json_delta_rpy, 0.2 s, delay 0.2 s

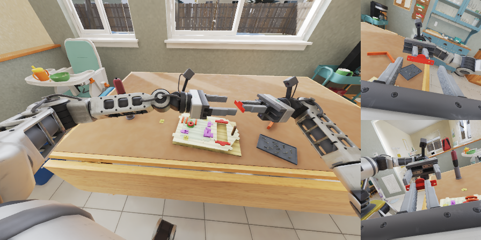R 488 -57 230, -39 92 9, 91 40 -12, 17. L 468 -6 235, 34 -94 -7, -93 -35 11, 72. Base. Head 20 42. Camera 119 28 456, 70 25 -67, 34 -94 0

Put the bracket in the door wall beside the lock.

{"right": {"grip": 0.00}}
